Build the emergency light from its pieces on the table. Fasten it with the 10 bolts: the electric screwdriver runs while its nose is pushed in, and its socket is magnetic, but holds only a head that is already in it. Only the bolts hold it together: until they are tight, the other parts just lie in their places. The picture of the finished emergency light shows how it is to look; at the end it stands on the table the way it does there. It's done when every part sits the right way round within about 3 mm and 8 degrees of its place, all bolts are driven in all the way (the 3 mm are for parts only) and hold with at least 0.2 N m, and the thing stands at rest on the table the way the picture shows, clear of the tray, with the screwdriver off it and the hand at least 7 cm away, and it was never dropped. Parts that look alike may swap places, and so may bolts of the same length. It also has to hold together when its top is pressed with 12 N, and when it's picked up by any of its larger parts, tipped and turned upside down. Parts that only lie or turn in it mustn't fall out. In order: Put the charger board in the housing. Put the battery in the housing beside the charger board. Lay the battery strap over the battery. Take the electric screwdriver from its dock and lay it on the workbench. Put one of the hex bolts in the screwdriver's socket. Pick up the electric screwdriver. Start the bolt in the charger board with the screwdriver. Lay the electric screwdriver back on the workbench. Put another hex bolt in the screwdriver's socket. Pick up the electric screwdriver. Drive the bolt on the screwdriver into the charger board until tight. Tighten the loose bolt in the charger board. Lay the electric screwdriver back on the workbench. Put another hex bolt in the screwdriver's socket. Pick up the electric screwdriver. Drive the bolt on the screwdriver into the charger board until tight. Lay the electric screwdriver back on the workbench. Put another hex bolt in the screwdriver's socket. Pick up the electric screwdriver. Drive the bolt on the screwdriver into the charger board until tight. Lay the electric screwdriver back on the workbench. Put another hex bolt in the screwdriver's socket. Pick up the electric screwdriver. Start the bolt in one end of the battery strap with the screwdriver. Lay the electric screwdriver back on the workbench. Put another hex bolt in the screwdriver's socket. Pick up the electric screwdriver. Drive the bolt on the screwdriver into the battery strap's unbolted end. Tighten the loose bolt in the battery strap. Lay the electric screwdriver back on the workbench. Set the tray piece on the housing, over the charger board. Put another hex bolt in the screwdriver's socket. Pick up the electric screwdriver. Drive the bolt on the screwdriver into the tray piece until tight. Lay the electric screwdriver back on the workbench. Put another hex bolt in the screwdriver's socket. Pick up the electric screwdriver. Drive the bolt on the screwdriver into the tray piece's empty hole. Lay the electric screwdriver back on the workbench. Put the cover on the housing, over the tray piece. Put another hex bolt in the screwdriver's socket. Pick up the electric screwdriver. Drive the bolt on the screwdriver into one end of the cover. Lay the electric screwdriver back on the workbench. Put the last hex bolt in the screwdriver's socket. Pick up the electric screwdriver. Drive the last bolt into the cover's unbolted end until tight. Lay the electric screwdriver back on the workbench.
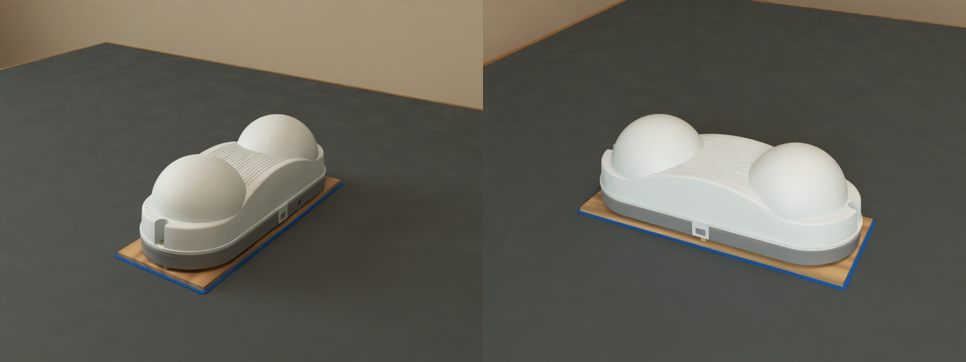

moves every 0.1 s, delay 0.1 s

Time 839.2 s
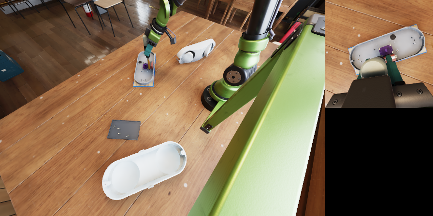C562 R478597391454588508518500598034e559504350

R501498500
R500497500
R500496501
R501496501
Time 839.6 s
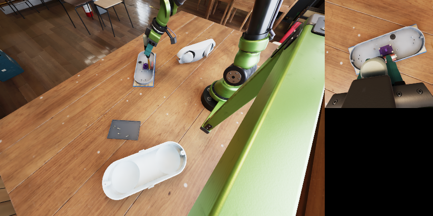C562 R479596391454588508518500598034e560504350

R502498500
R503499500
R503500500
R503500500
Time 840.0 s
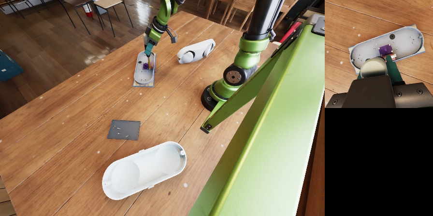C562 R479595391454588508518500598034e561504349

hold
R501499500
R501499500
hold
hold
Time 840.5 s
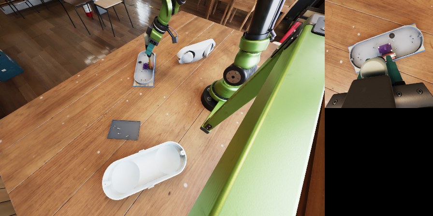C562 R480596391454588508518500598034e561503349

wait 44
R500500501
hold
R500501500
R500501500
R500501500
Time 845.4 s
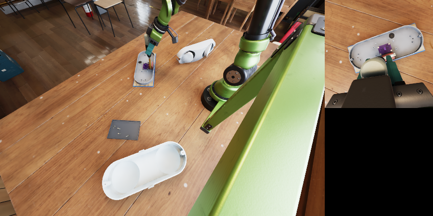C562 R480596391454588508518500598034e561503349

R500501500
hold
R500500500
R500500500
R500501500
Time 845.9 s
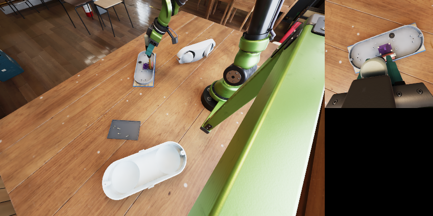C562 R480597391454588508518500598034e561504349

hold
hold
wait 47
R501500501
R501501501
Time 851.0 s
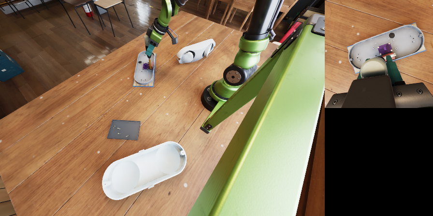C562 R480597391454588508518500598034e560504350

R500501500
hold
R500500500
R500501499
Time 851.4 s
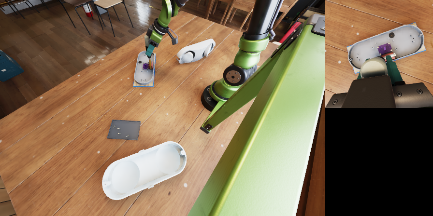C562 R480598392454588508518500598034e560504350

hold
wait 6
R500502500
R500503499
hold
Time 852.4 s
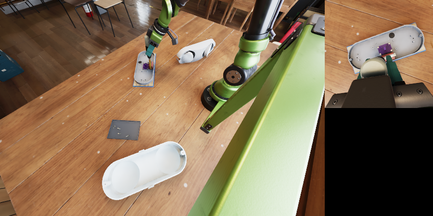C562 R480598391454588509518500598034e560504350

R500503499
R500503500
hold
hold
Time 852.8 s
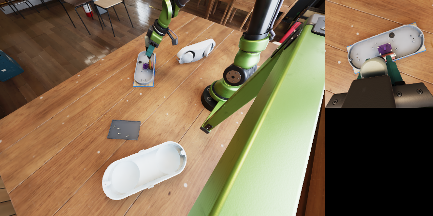C562 R480598391453588509518500598034e560504350

hold
hold
hold
hold
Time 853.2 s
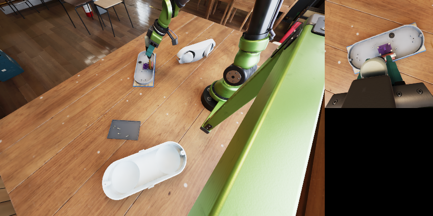C562 R480598391453588509518500598034e560504350

hold
R500504499
hold
hold
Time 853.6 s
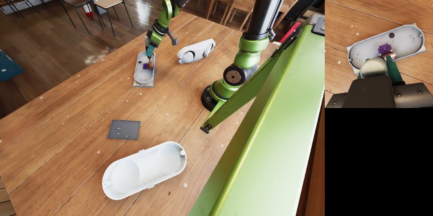C562 R480598391453588509518500598034e560504350

hold
R500504500
hold
hold
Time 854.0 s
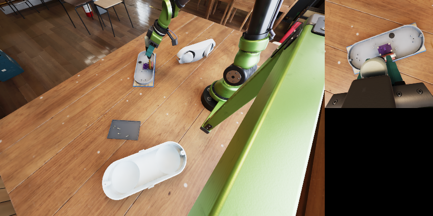C562 R480598391453588509518499598034e560504350

hold
R501503499
hold
hold
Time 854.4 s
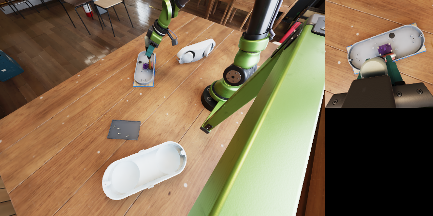C562 R480598391453588509518500598034e560504350

hold
R501503499
R501502499
hold
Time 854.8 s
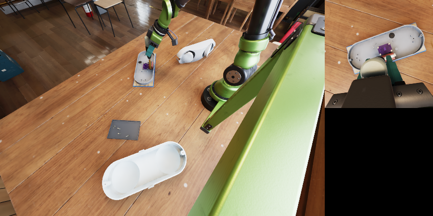C562 R480598391453588509518500598034e560504350

hold
hold
hold
hold
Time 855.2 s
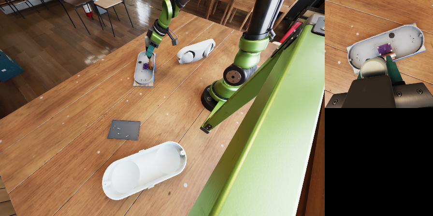C562 R480598391453588509518499598034e560504350

hold
hold
hold
hold
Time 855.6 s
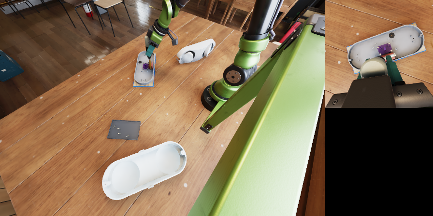C562 R480598391453588509518500598034e560504350

R500502500
R500500499
R500499499
hold
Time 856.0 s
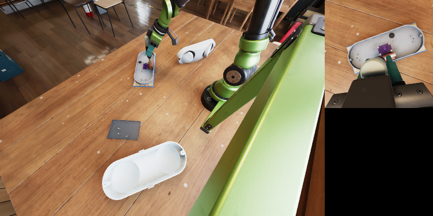C562 R480598391453588509518500598034e560504350

hold
R500500500
R500501500
R500502500
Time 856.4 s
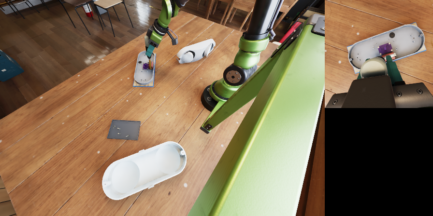C562 R480598391454588508518500598034e560504350

R500503500
hold
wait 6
R500503500
hold
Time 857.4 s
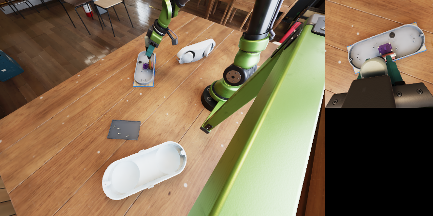C562 R480598391454588508518500598034e560504350

hold
hold
hold
hold
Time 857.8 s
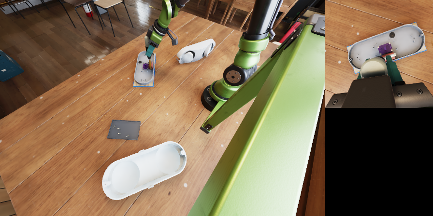C562 R480598391454588508518500598034e560504350

hold
hold
hold
R500503500
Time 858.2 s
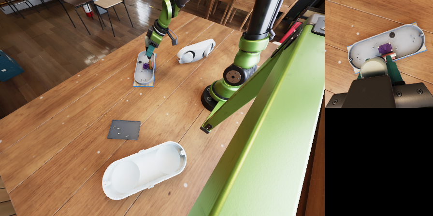C562 R480598391454588508518500598034e560504350

hold
hold
hold
hold
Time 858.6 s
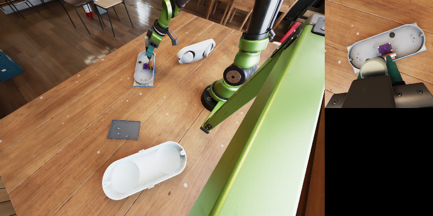C562 R480598391454588508518500598034e560504350

R500502500
hold
R500501500
hold
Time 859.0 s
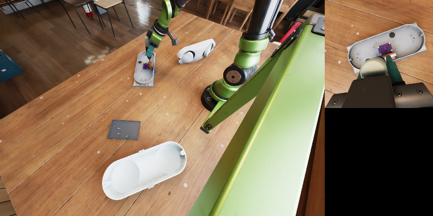C562 R480598391454588508518500598034e560504350

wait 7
R500503500
hold
R500503500
hold
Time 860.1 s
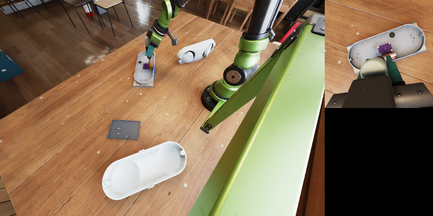C562 R480598391454588508518500598034e560504350

R500503500
R500504500
hold
hold
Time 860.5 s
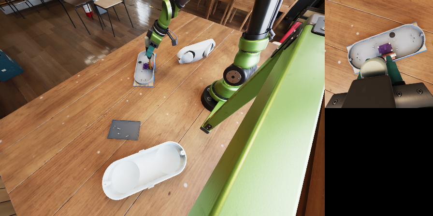C562 R480599391454588508518500598034e560504350

hold
hold
R500503500
hold
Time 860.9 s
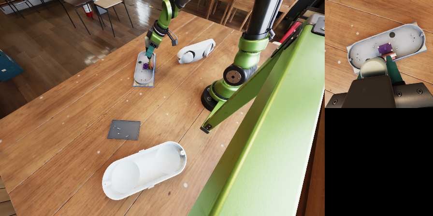C562 R480599391454588508518500598034e560504350

hold
R500504500
hold
hold
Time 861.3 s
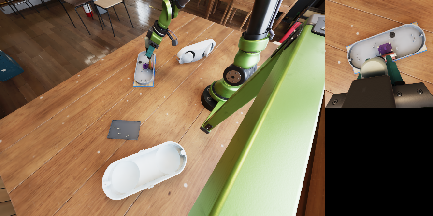C562 R480599391454588508518500598034e560504350

hold
hold
hold
hold
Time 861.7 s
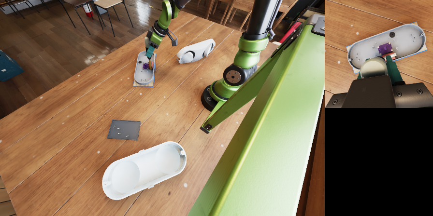C562 R480599391454588508518500598034e560504351

hold
R500503500
hold
R500504500
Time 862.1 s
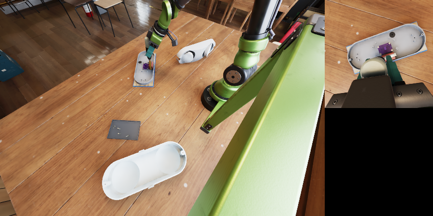C562 R480599391454588508518500598034e560504351

hold
hold
hold
hold
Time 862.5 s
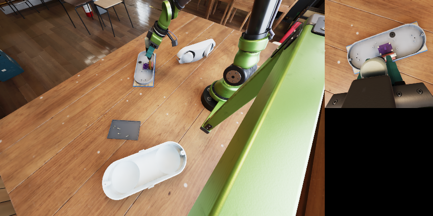C562 R480600391454588508518500598034e560504351

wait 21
R500502500
R501500499
R501497499
R500494499
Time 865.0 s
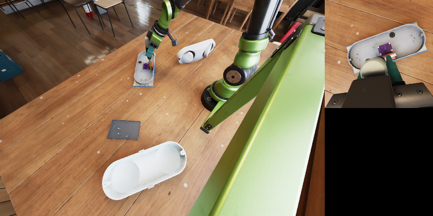C562 R480599391453588509518500598034e560504350

R500489500
R500483501
R500482503
R499481507
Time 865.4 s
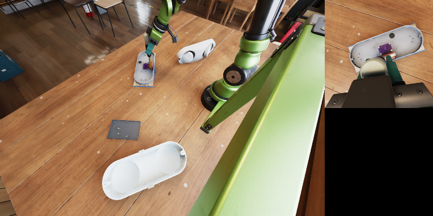C562 R481594391454588508518500598034e561503349

R499482513500500500500
R499485519500500499500
R500491523
R500498524
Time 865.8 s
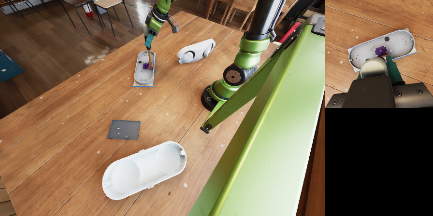C562 R480587398455589508518500598034e562503349

R500505521
R500510514
R500513507500500499500
R500513503
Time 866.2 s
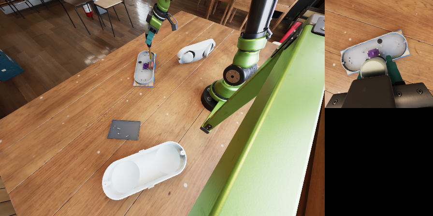C562 R480590406455589508518500598034e559505354

R500511501
R500508499
R500504499
hold
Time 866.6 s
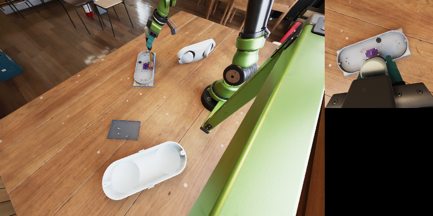C562 R480595406456589508518500598034e557506357

R500500500
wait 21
R500501500
R499503499
R499504499
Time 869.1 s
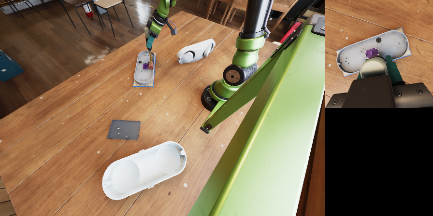C562 R480596406456589508518500598034e557506357

R499503499
R500502500
R500502500
R500502500
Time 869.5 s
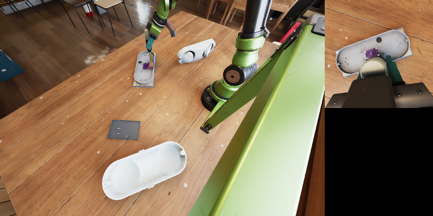C562 R480597406456589508518500598034e556507358

hold
R500500500
R500500500
hold
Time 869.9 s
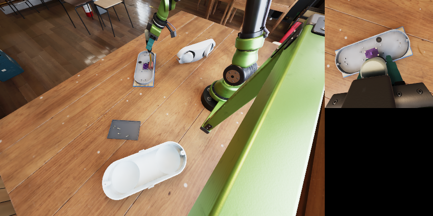C562 R480598406456589508518500598034e556507358

R500501500
hold
hold
R500502500
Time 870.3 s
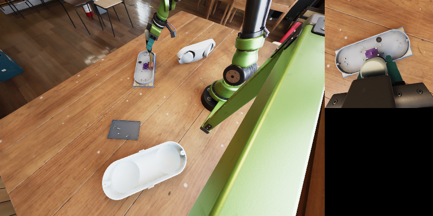C562 R480598406456589508518500598034e556507358

hold
hold
R499502500
hold
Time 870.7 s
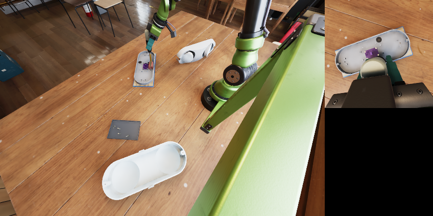C562 R480598406456589508518500598034e556507358

R499502499
hold
R500502499
hold
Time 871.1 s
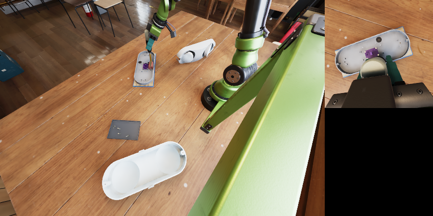C562 R480598406456589508518500598034e556507358

R501502500
hold
R500502501
R500503501
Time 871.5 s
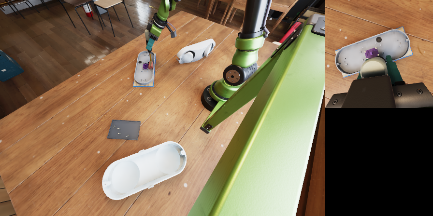C562 R480598406455589508518500598034e556507358

R500503501
R499503501
R499502500
hold
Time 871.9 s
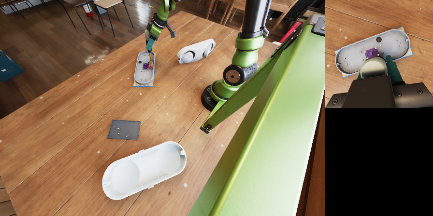C562 R480598406456589508518500598034e556507358

R500502499
hold
hold
hold
